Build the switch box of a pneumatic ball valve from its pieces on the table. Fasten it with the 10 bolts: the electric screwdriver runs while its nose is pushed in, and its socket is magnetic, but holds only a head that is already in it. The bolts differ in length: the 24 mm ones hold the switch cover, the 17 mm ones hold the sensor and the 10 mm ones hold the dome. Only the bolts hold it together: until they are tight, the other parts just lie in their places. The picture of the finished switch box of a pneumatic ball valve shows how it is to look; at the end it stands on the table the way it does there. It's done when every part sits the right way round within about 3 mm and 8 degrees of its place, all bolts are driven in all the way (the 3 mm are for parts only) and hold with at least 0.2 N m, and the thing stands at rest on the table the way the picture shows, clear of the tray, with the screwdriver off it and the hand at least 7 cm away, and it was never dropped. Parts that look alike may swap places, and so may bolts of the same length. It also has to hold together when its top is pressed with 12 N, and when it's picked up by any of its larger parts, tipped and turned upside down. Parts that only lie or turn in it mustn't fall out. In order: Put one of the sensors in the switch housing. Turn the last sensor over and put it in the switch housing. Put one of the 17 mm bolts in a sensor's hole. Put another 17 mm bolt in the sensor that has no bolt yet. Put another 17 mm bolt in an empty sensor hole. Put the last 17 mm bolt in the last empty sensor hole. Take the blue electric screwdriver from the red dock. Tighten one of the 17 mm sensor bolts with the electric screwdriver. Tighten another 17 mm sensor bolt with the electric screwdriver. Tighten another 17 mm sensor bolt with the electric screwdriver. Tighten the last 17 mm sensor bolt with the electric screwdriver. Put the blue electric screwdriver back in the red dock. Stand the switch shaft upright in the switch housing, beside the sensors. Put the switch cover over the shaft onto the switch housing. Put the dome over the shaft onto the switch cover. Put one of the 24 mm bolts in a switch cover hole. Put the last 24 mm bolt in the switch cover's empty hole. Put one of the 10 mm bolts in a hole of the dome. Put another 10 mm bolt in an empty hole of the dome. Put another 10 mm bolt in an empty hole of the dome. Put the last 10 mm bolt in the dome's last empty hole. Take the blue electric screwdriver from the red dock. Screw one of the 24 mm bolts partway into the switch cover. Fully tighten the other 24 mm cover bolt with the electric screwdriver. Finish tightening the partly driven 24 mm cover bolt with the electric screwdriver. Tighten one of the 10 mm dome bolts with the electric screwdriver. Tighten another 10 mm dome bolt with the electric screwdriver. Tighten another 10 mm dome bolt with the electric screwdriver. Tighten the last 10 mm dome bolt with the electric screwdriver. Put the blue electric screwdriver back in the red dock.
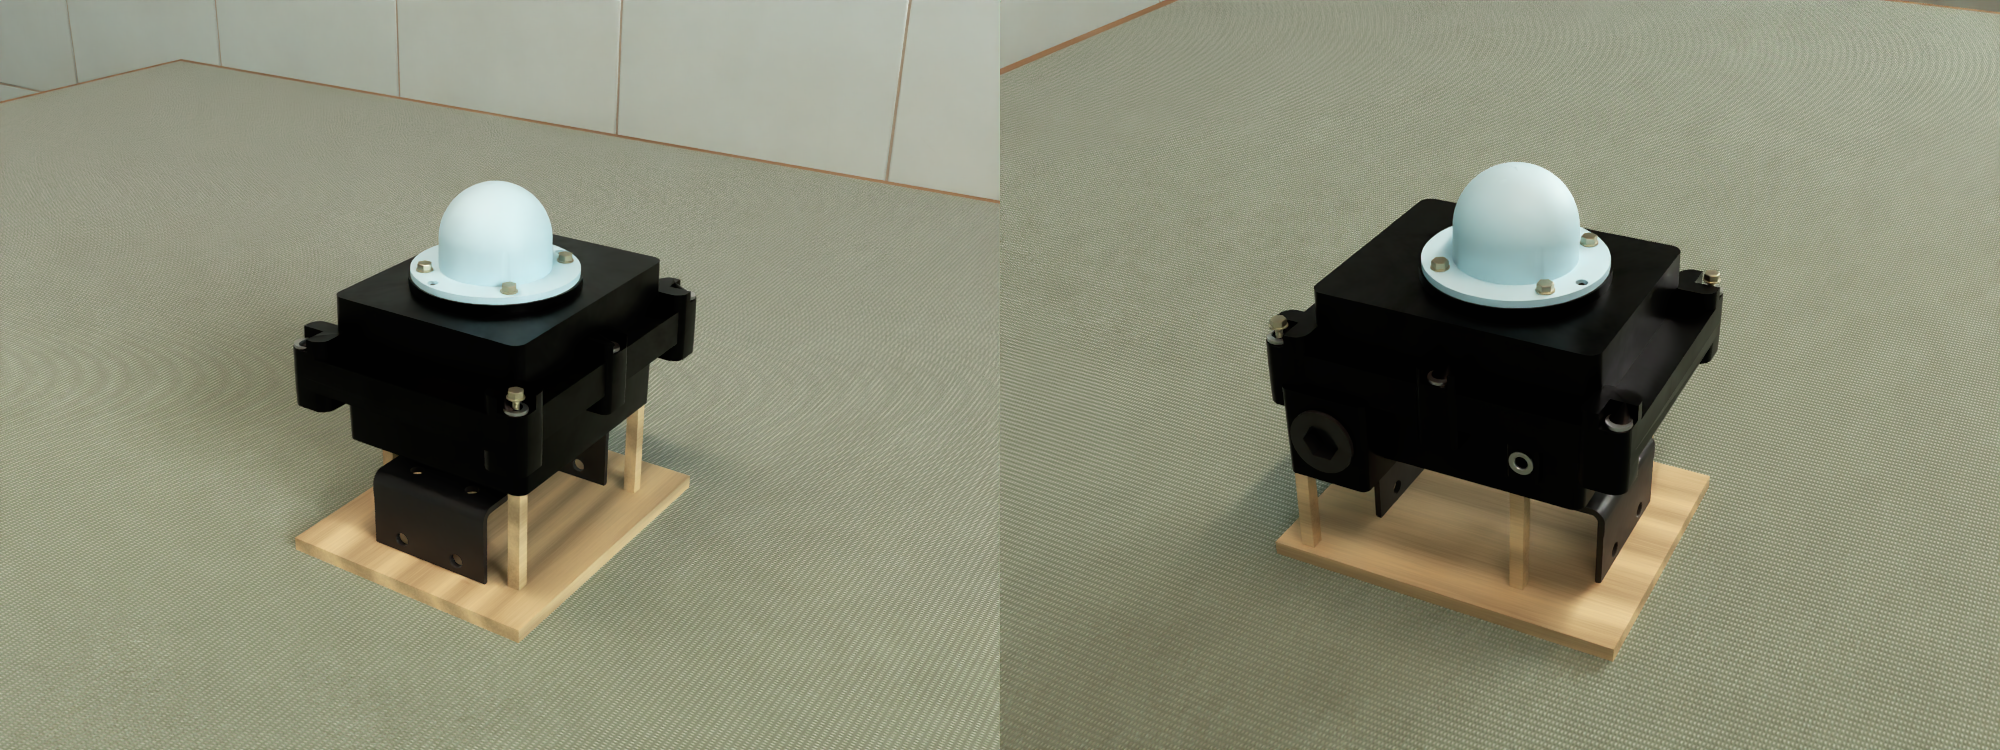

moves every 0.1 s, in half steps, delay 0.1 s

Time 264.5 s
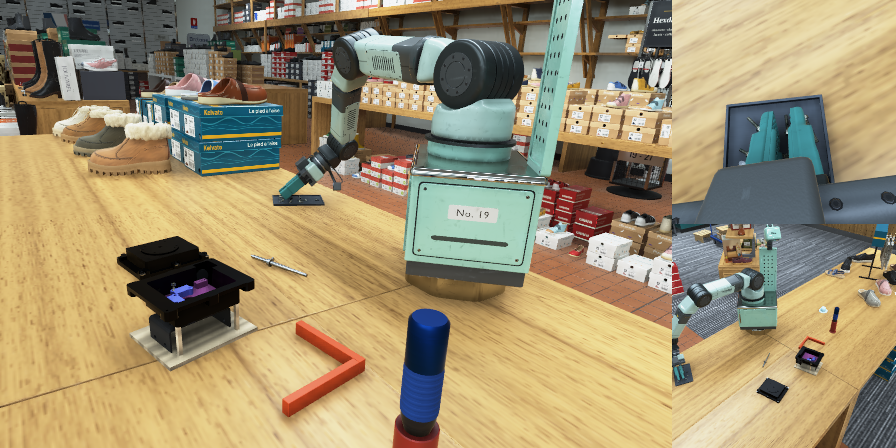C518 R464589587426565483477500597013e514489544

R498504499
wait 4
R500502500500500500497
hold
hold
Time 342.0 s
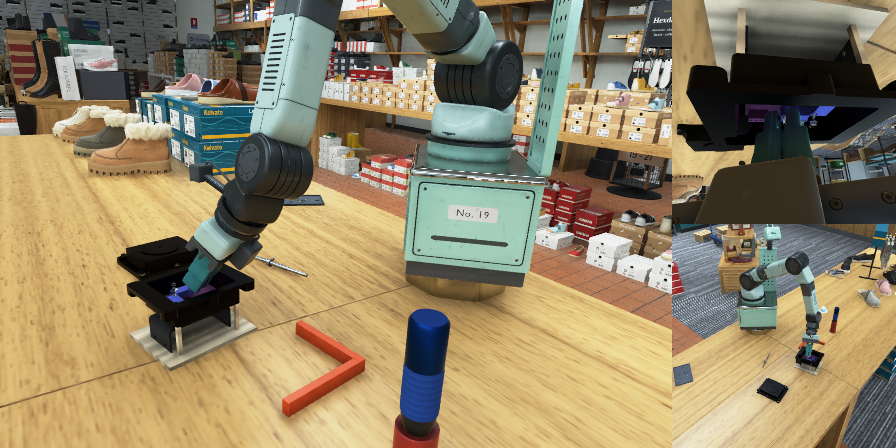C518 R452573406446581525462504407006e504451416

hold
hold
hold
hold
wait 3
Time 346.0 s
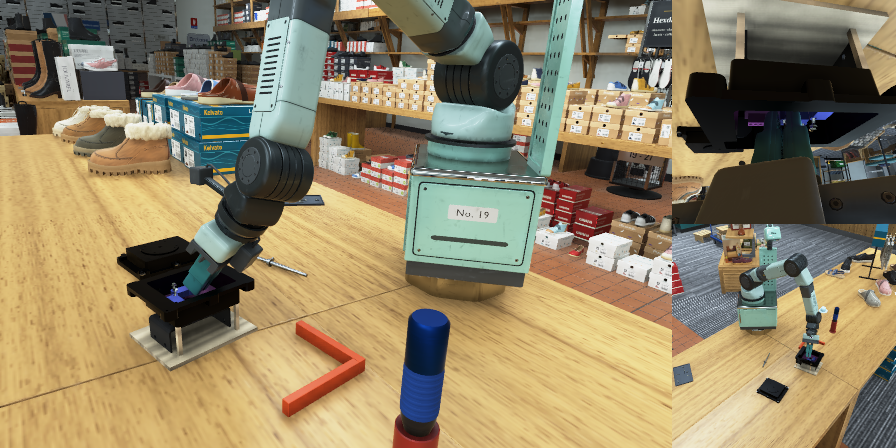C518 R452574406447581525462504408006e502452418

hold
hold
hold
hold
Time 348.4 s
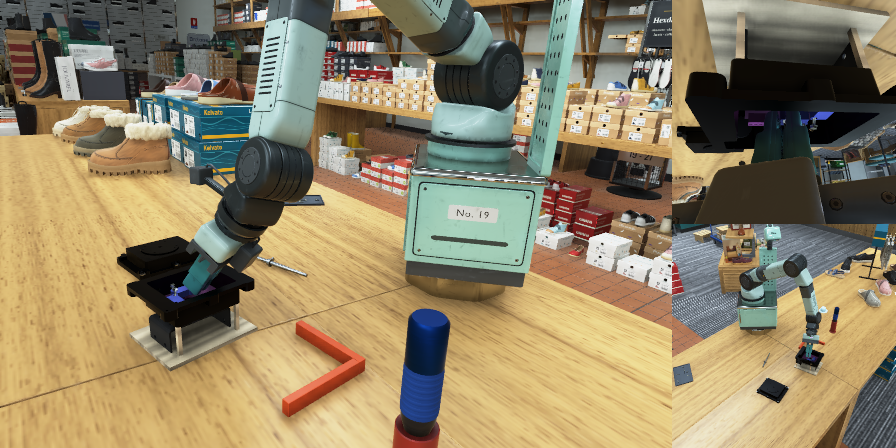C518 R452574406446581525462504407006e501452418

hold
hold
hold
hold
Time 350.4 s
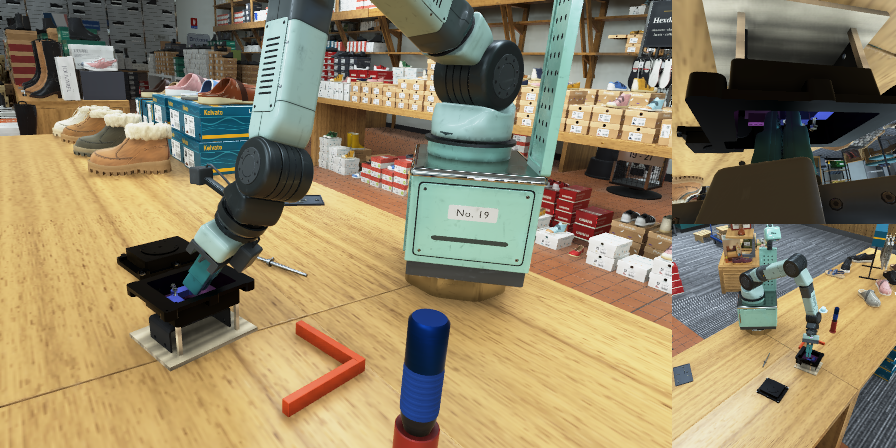C518 R452574406446581525462504407006e501452418

hold
hold
hold
hold
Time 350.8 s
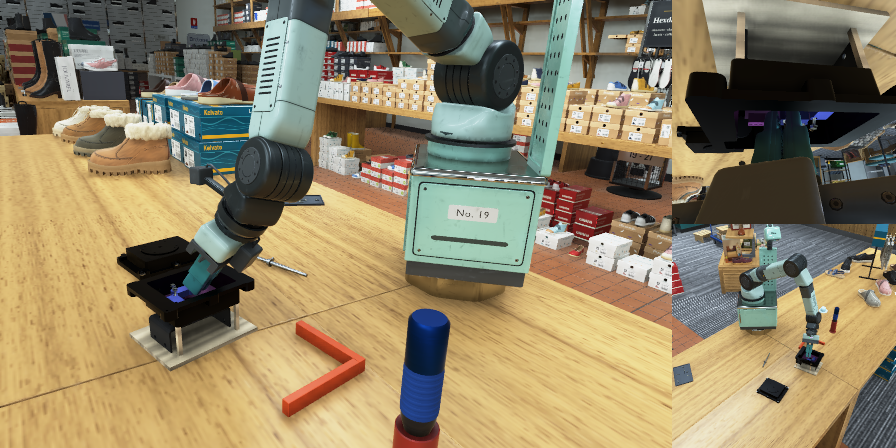C518 R452574406446581525462504407006e501452418

hold
hold
hold
hold
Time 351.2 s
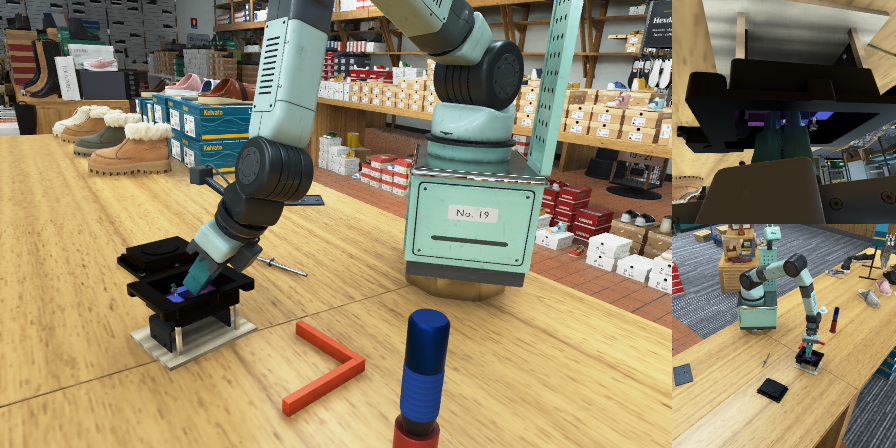C518 R452574406446581525462504407006e501452418

hold
hold
hold
hold
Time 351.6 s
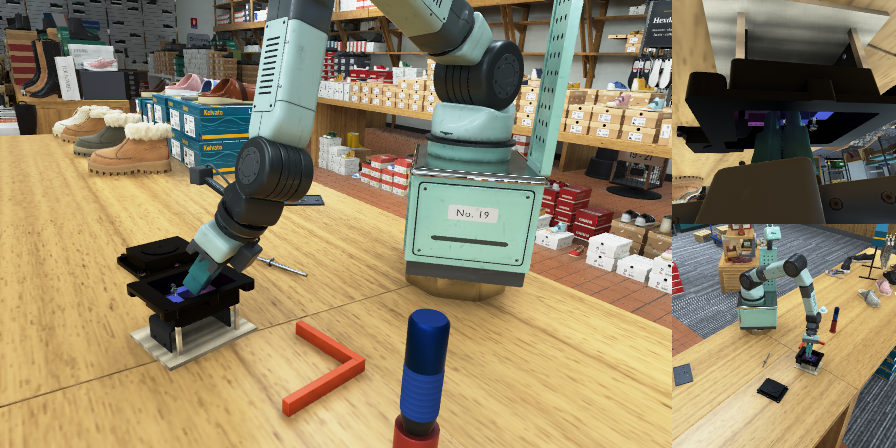C518 R452574406446581525462504407006e501452418

hold
hold
hold
hold
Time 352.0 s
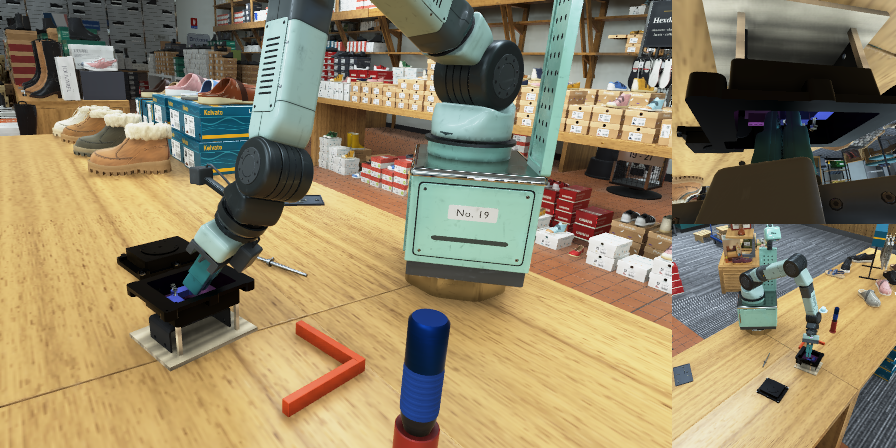C518 R452574406446581525462504407006e501452418

hold
hold
hold
hold
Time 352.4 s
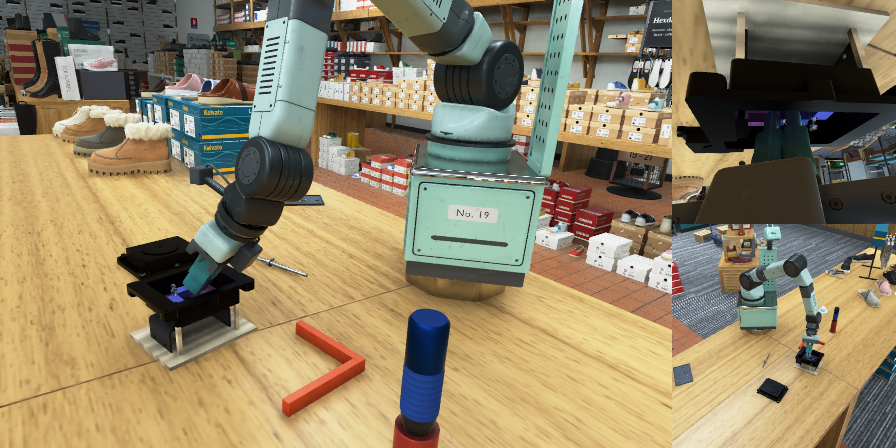C518 R452574406446581525462504407006e501452418

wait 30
R500502500
R500504500
R500506500
hold
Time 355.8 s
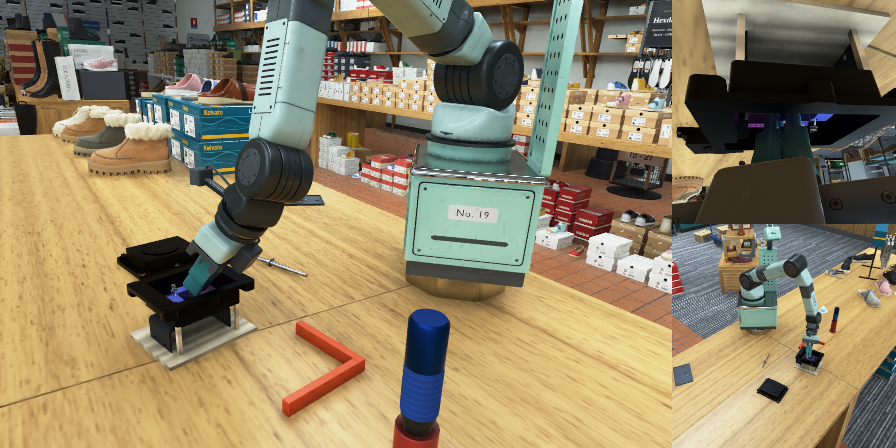C518 R452575406446581525462504407006e501452418

R500502500500500500505
hold
hold
hold
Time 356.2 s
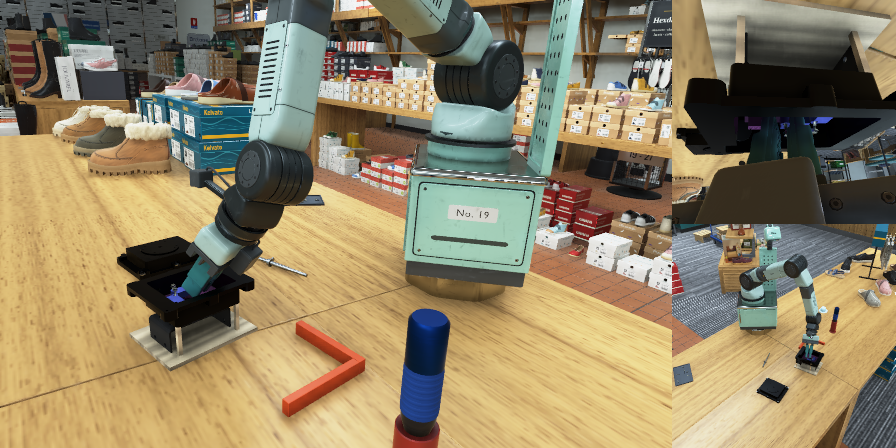C518 R452575406446581525462504407011e501453418

hold
R503496500
R504492498
R507484497
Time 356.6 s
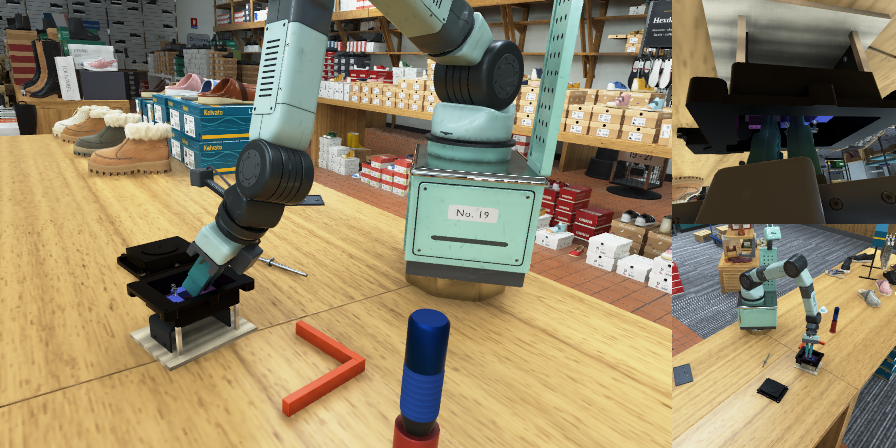C518 R452575406446581525462504407011e501452418

R506474499503498500500
R500466507504496498500
R491464520507494497500
R475466539510488497500
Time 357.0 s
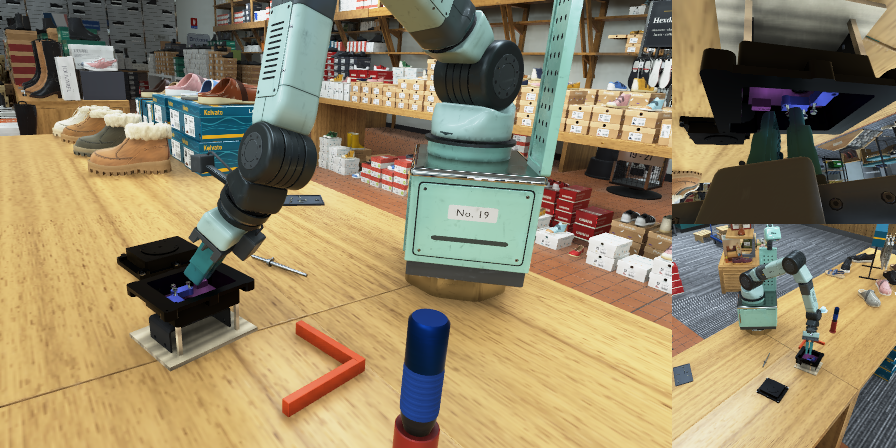C518 R453569406447581526464506407011e503448420

R464474558516482494500
R453482572520478492500
R447486585520474492500
R445490591520474489500
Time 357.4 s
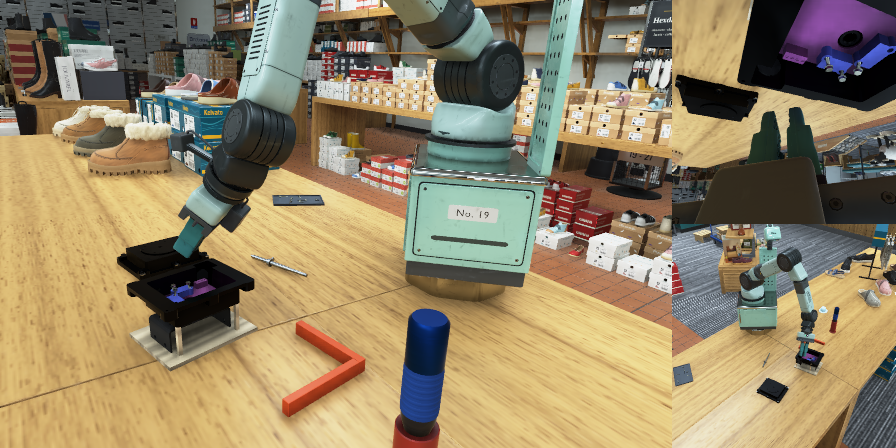C518 R444564419446580528478519404011e502444427

R450494595520474489500
R452496598518474488500
R459498596516474487500
R464500599516474487500
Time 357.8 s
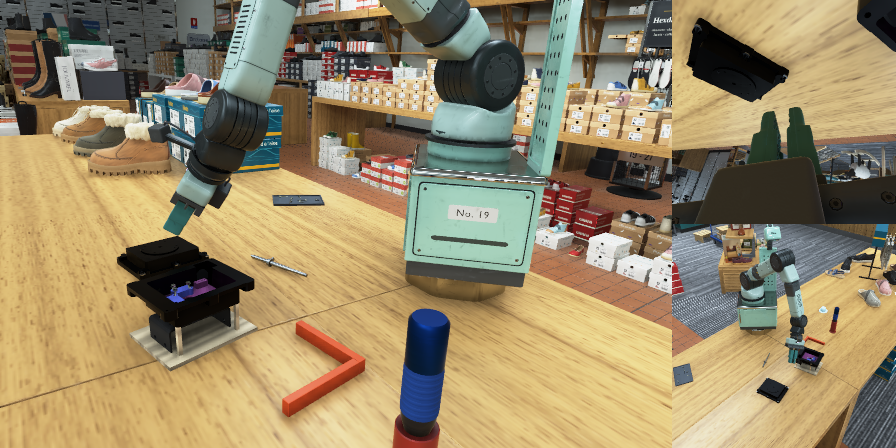C518 R435563437447580529496531405011e497442437

R469500598516474487500
R474500599515474486500
R476500606512474486500
R482502605512474486500
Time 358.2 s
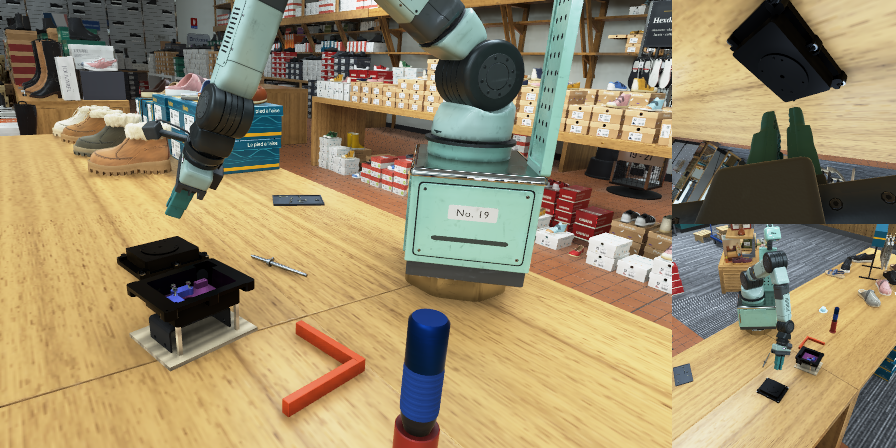C518 R427563461450582528521543412011e494442447

R487504604512474486500
R491504606510472485500
R494504609510472485504
R499506605510474485500
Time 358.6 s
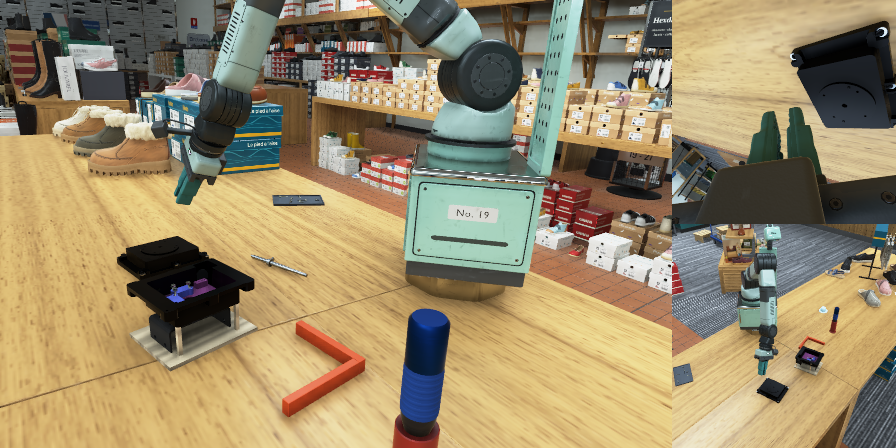C518 R424563483453585525542546422011e491442460

R504508606508474486500
R509508605508472486497
R513508605508472486500
R517510603506472485500
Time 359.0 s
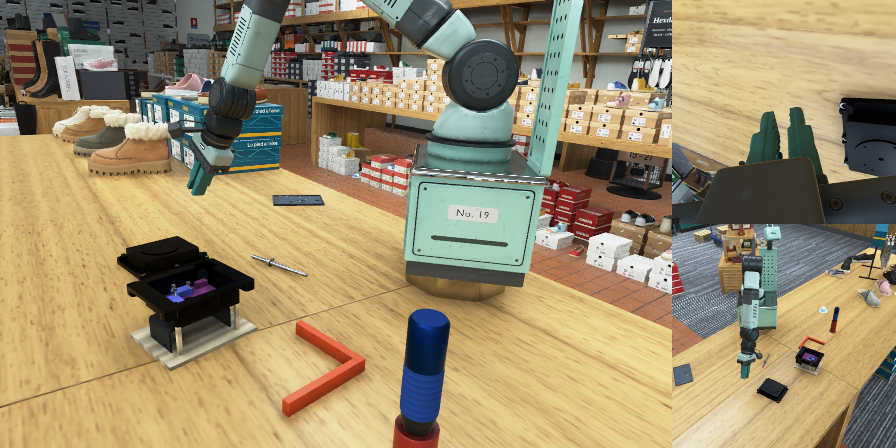C518 R425565505458588522562546436012e490443476

R521510601505472486500
R527510603505472486500
R534512600506472485500
R535512599504470483500
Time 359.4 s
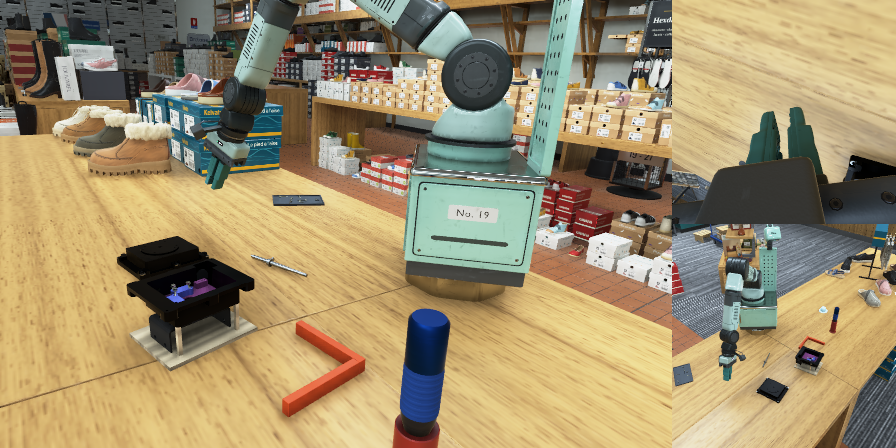C518 R430567527463591517578540452012e492446493

R536512597503470485500
R541514598503470485500
R546514591500470486500
R551514590500470486500
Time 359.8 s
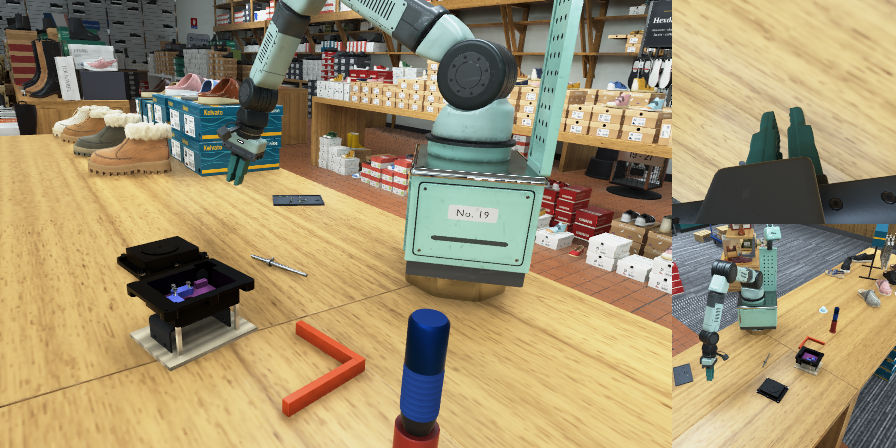C518 R439570548471595512591532472012e497450509

R556514591502470484500
R559516589502468484500
R562514586500468483500
R567516585500470483500
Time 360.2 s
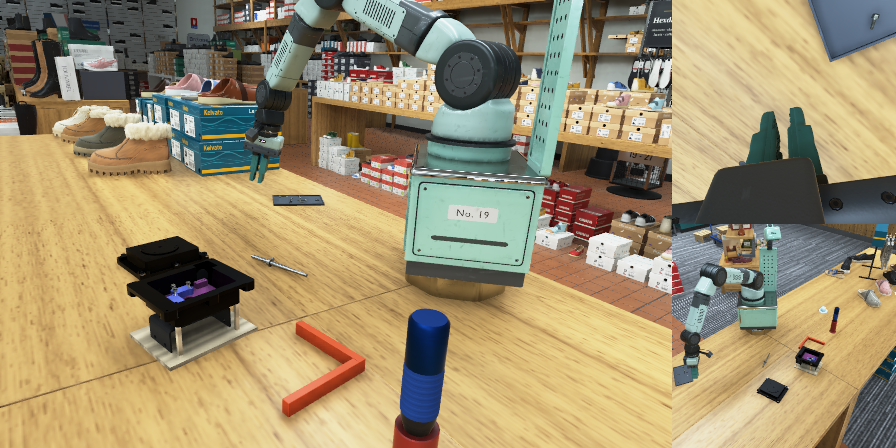C518 R449573565478597508597522491012e503456522

R565518578497470483500
R570520577497470483500
R570522574497472483500
R564520562497476483500
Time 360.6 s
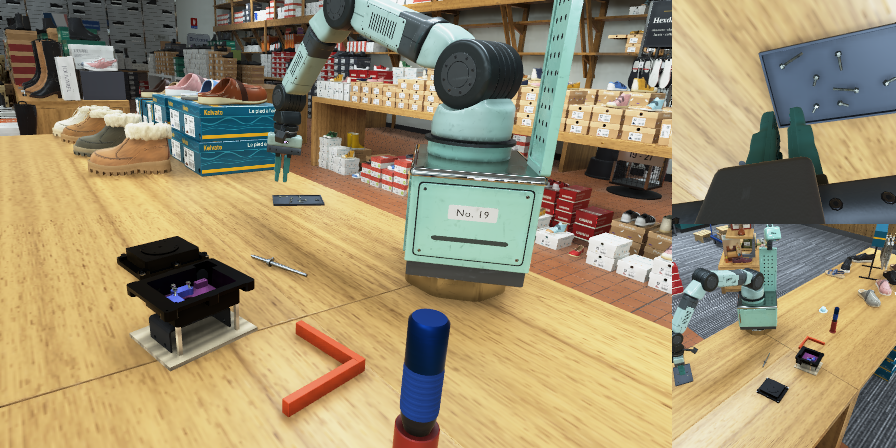C518 R465577584491600502598509516012e509465533

R553516550498480486500e524538532
R536512533499486492500
R522508521499492494500
R509504509
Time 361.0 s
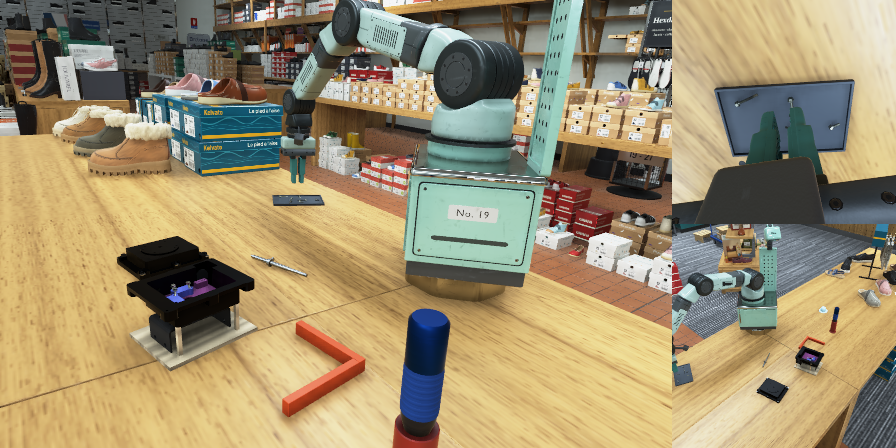C518 R475580594499600500596501528012e513473540

hold
hold
hold
hold
R500500500
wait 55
R500502500
R501506498
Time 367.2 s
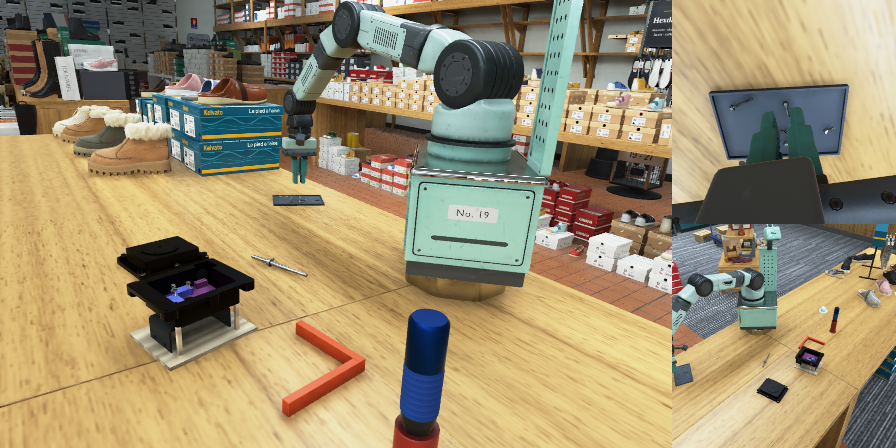C518 R476581595500600500596500529012e514474541

R501512496
R502518494
R501522491
R503524490
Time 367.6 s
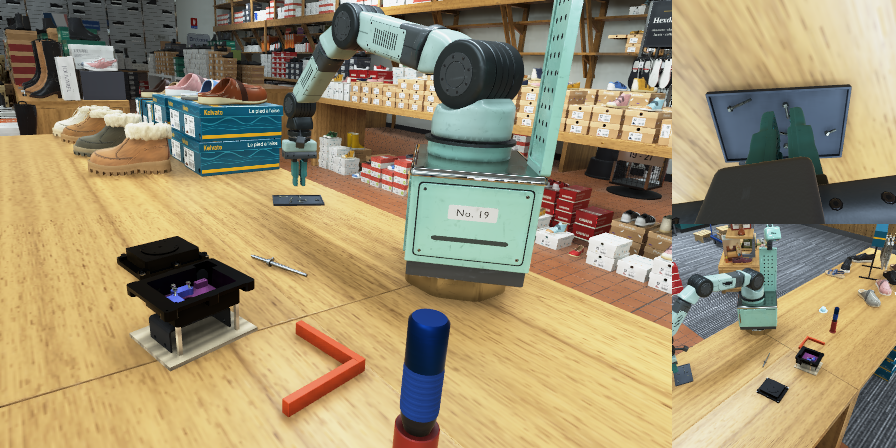C518 R476583594500600500596500529012e513475541

R503526490
R503526492
R503522495
R502518497
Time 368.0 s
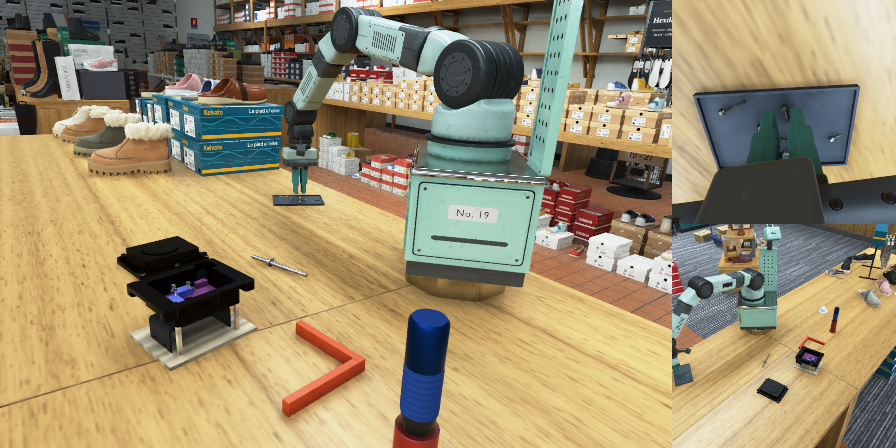C518 R477588592500600500596500529012e513477541

R501512498
R500508500
R500506500
hold
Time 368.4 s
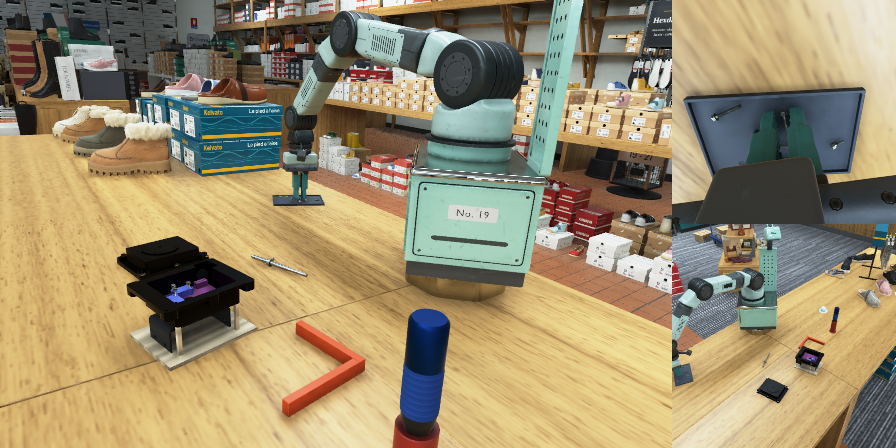C518 R477591592500600500596500529012e512479541

R500502500
R500502500502500501497
hold
R500500500500500500507
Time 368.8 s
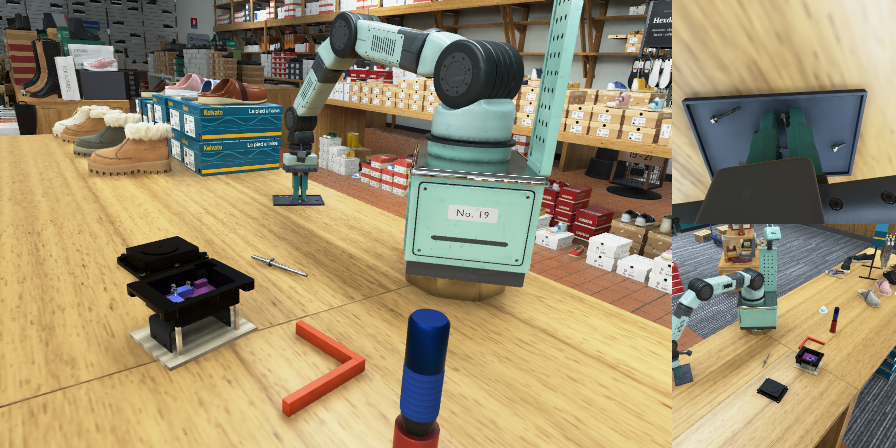C518 R477592592500600500596500529012e512479541

R500500500498500499497
hold
hold
hold
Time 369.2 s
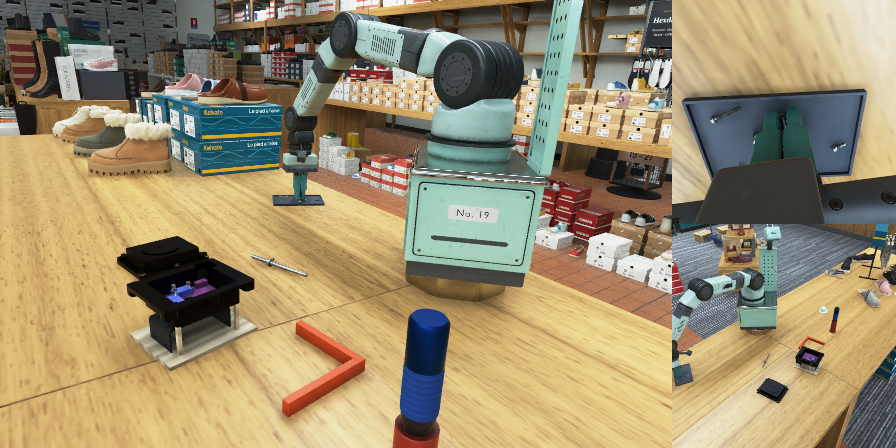C518 R477592592500600500596500529006e512479541

R500498500
R500494500
R500490500500504500500
R500486500500508500500
R500486500500514500500
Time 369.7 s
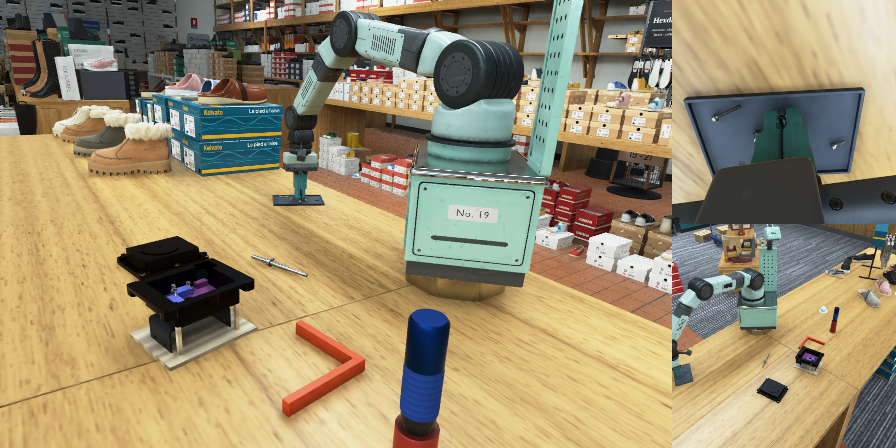C518 R477591592500600500596500528006e512479541

R500488500500522500500
R501494498500528500500
R501498498500532500500
R502500501500534500500
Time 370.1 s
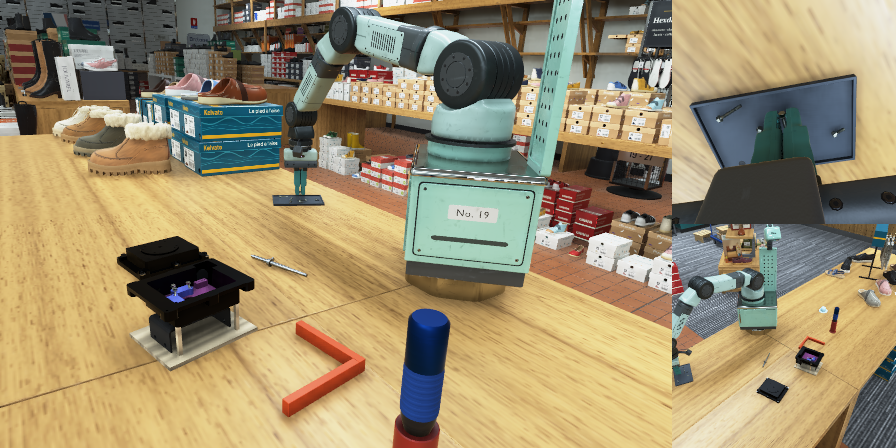C518 R477588591500600500599500514006e512476540

R502500501500536500500
R502500501500536500500
R500500500500536500500
R500500500500536500500
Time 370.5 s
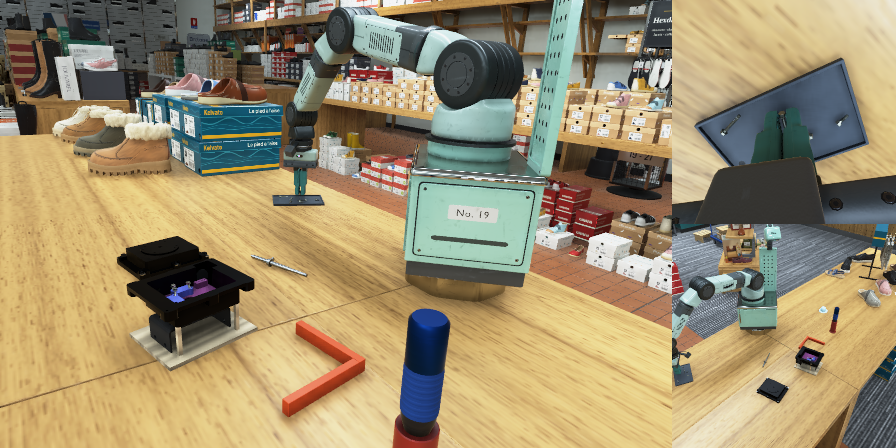C518 R477588592500600500599500488006e510476539

R503500500500536500500
R503500500500536500500
R500500500500536500500
R500502500500534500500
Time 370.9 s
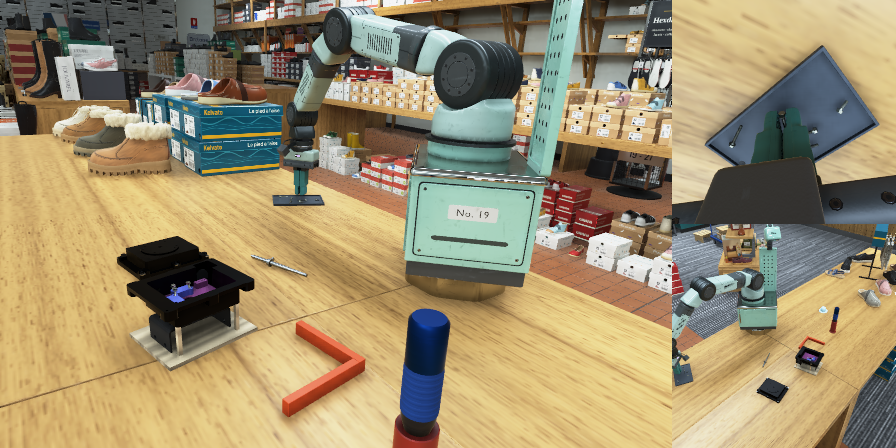C518 R478588592500600500592500462006e508476538

R503500500500534500500
R503500500500536500500
R502500501500536500500
R503500500500536500500
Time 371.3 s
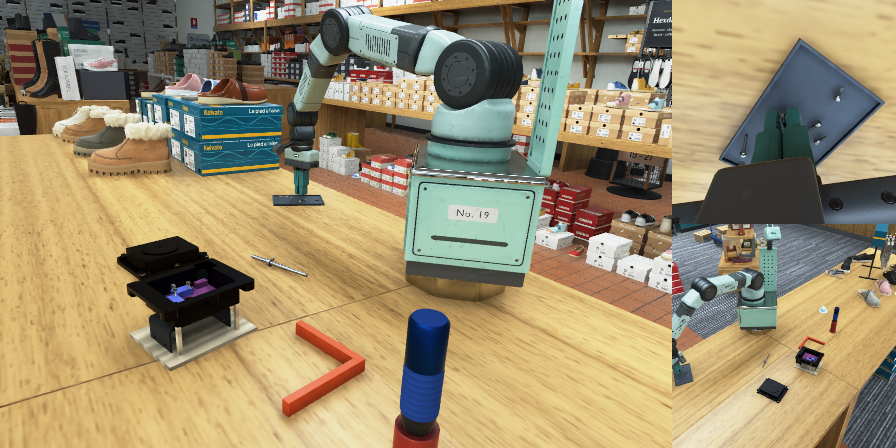C518 R478588591500600500581500442006e507477537

R501500498500536500500
R500500500500536500500
R500500500500536500500
R502500501501536498500
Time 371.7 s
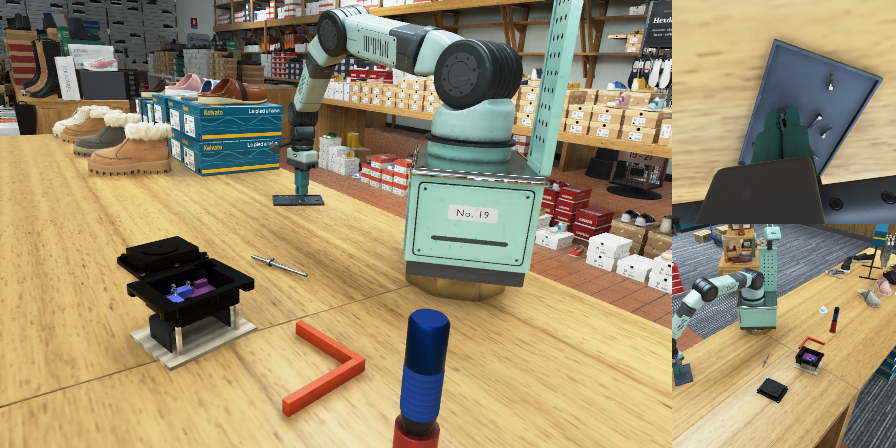C518 R478588591500600500563500422006e505477535

R502500501500536500500
R502500501500536500500
R503500500500534500500
R501500498500536500500
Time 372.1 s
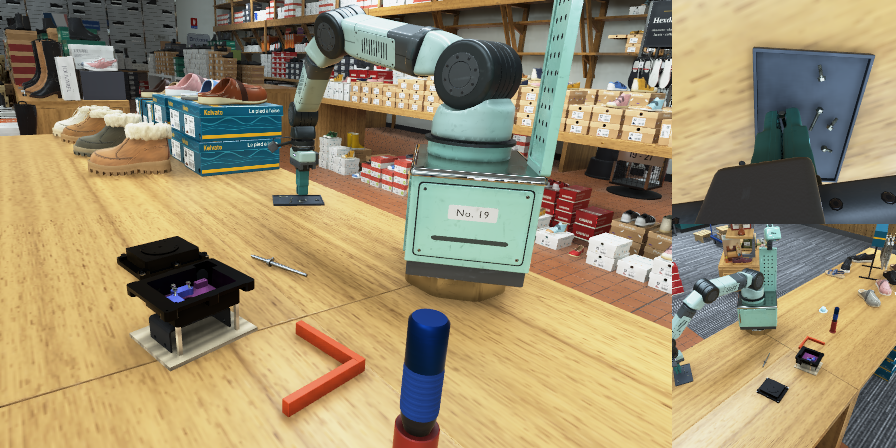C518 R478588592500600500537500407006e504478534

R503500500500536500500
R503500500500536500500
R504500501500536500500
R503500500500532500500
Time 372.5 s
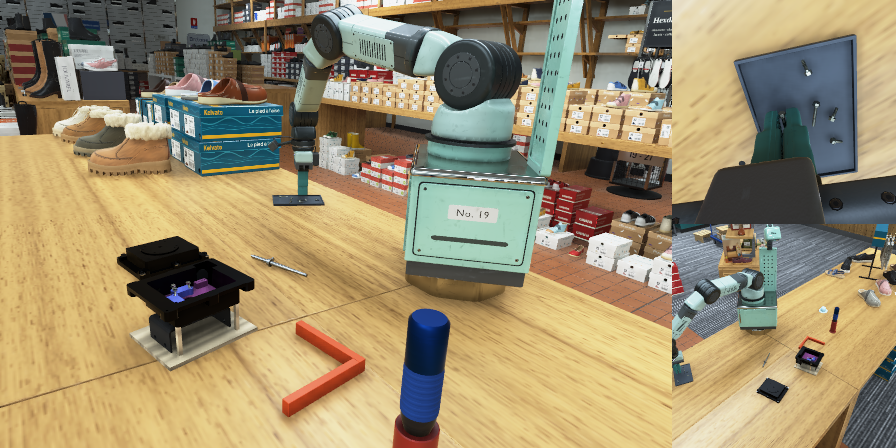C518 R479589591500600500511500401006e502478533

R504504501501528498500
R503508500500522500500
R503510500500516500500
R503510500
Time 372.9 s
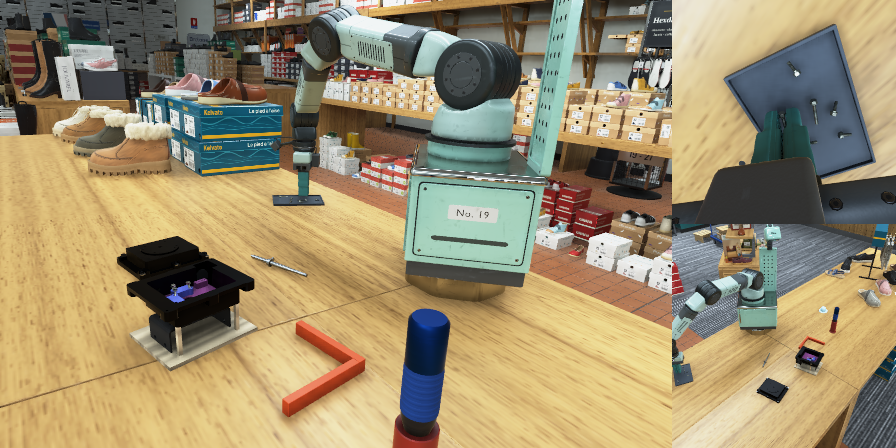C518 R480589591501600500490500401006e501479532

R501510498500502500500
R500508500
R499506502
R500504500
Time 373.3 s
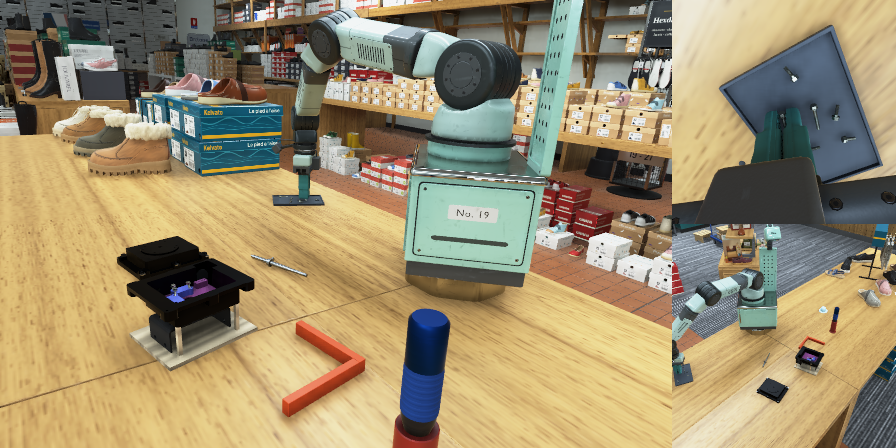C518 R480591591501600500486500401006e501480532

R500502500500500500507
hold
R500500500
hold
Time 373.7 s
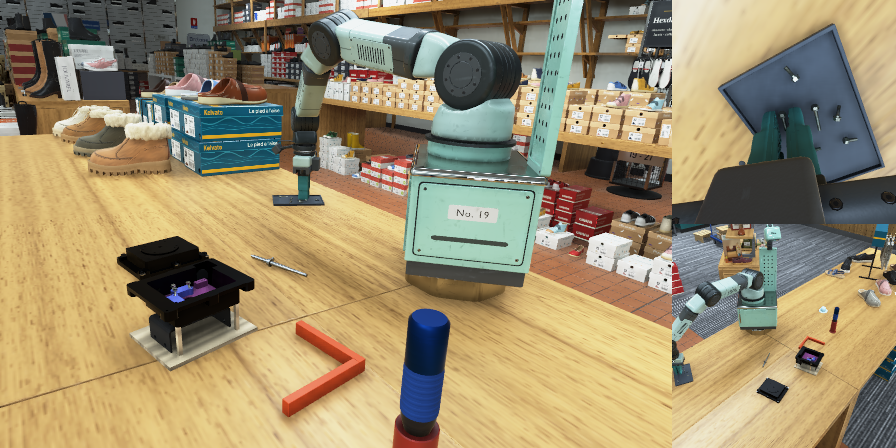C518 R480592591500600500486500401010e501481532

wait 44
R500498500
R500494500
R500490500500496500500
R500488500502492501500
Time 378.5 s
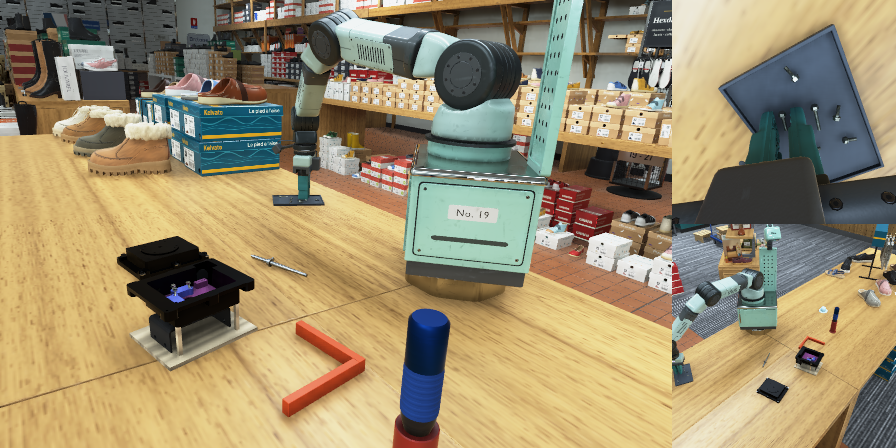C518 R480591591500600500486500401013e501481532

R500488500500486503500
R502490501499478504500
R503492500499470504500
R503494500499466504500
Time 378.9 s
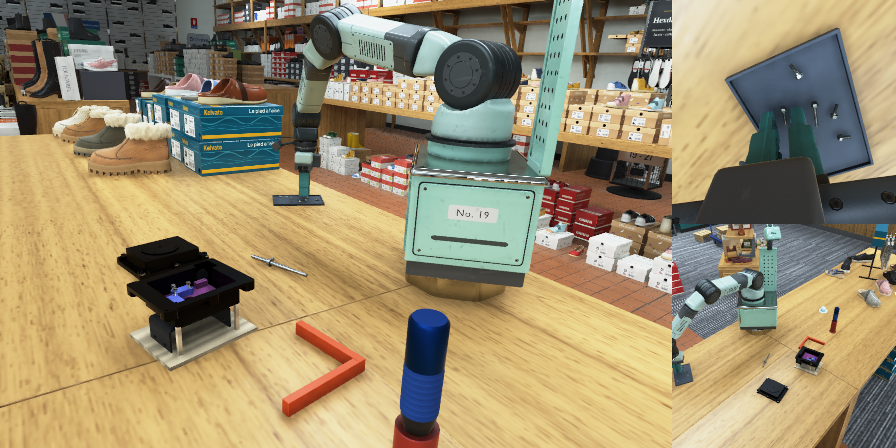C518 R480589591499600500494500400013e502478533

R501496498501464506500
R501498498501462506500
R503498500501464506500
R503496500501464506500
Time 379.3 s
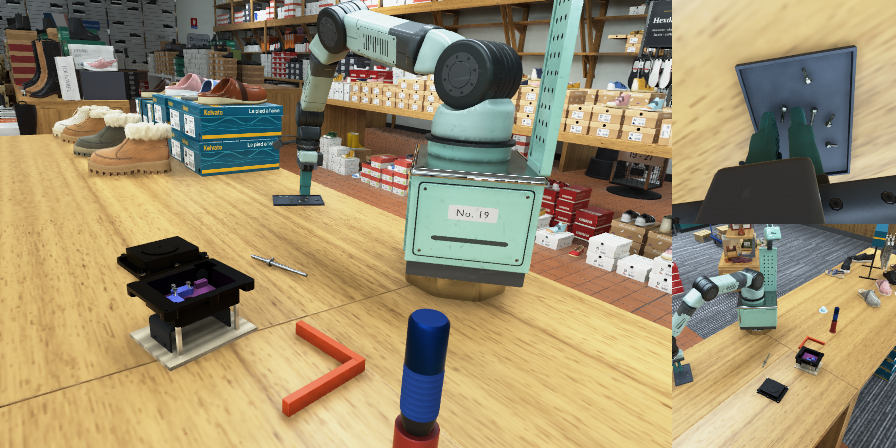C518 R480588591495600499519500402013e506475535

R503496500501464506500
R501498498503464507500
R503498500504464505500
R500496500504464505500
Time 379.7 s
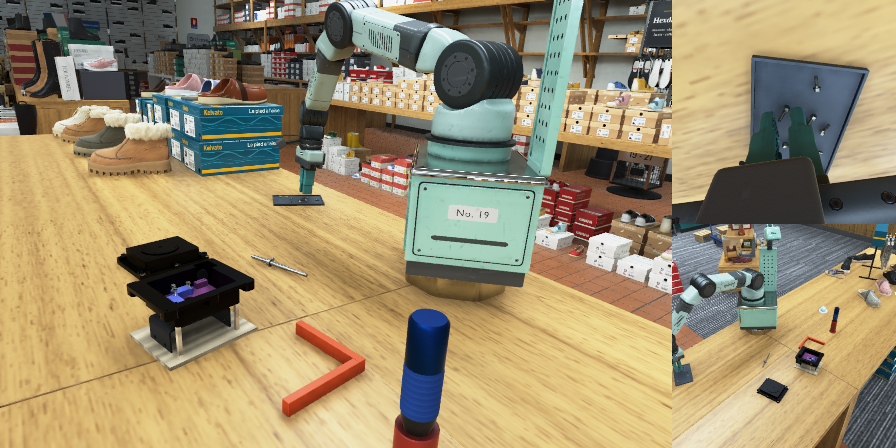C518 R481587591491600499548503412013e510472538

R502496501504464505500
R503496500504462505500
R503496500504462505500
R501496498505464506500
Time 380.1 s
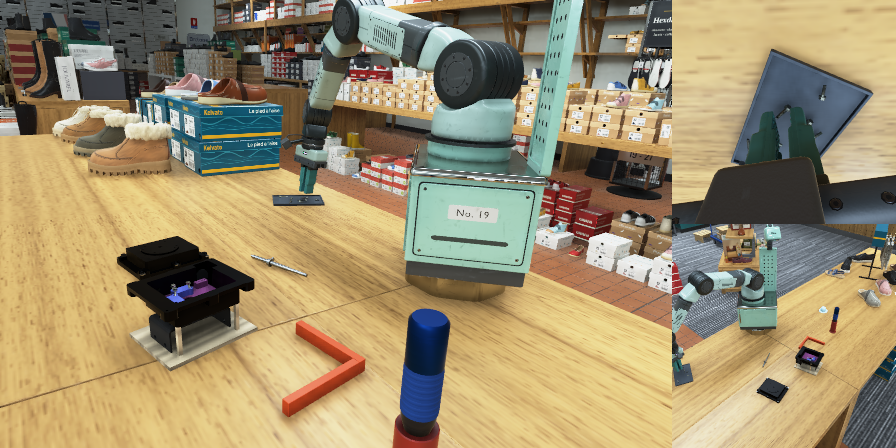C518 R481587591487599499570508429013e514471540

R503496500505466506500
R503496500505466506500
R502498501507464505500
R501498498507464505504
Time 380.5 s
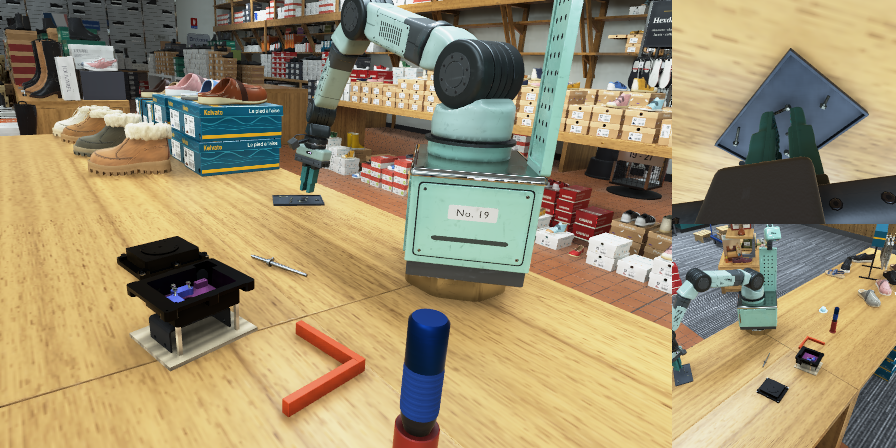C518 R482586591483599499585514450013e519469542

R501496498507464505500
R504496501507464505500
R503496500508464506497
R503496500508464506500
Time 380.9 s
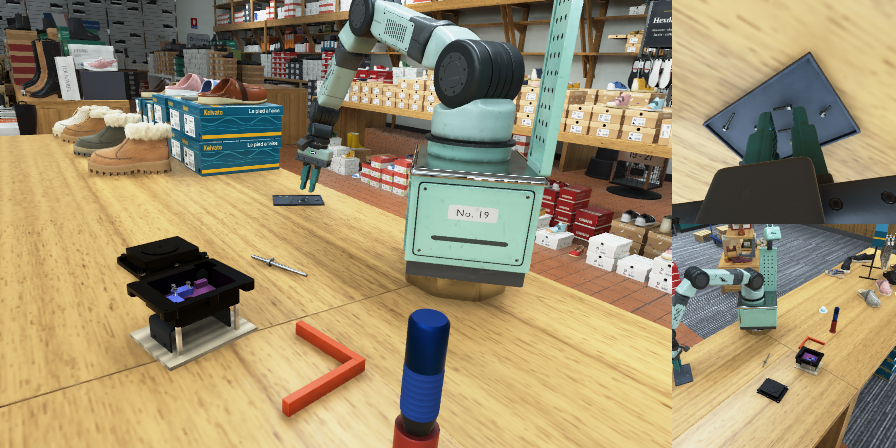C518 R482585591480598499595519475017e523468544

R501496498508464506500
R503498500509466504500
R503498500509466504500
R502496501509464504500
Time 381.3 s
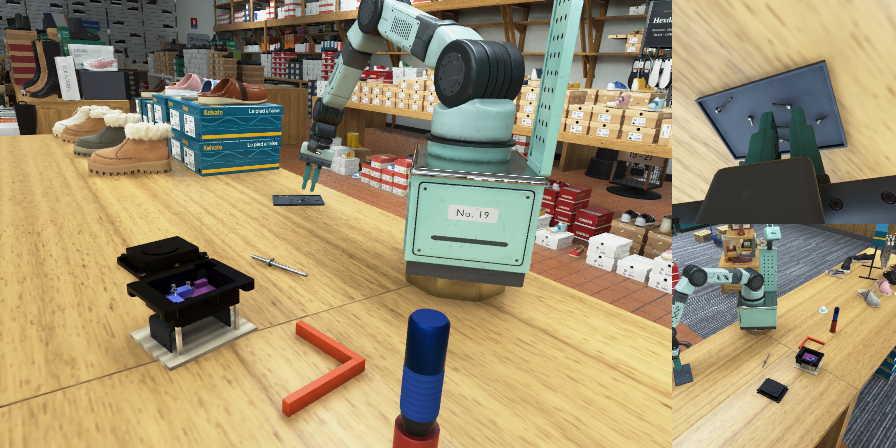C518 R483585591477597499597523502014e528467547

R503496500509464504500
R501496498511466505500
R501498498511464505500
R502498501512464504500
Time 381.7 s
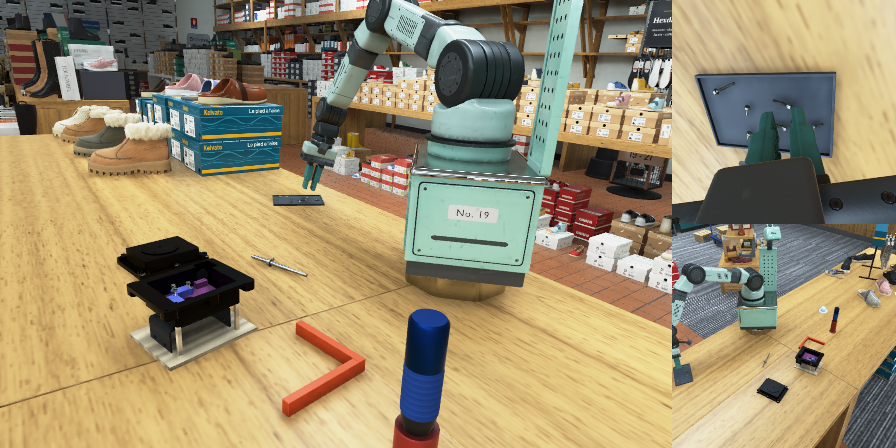C518 R483584591473596500592526529014e533466548

R503498500510466503500
R503496500512466504500
R504496501512466504500
R503496500512466504504
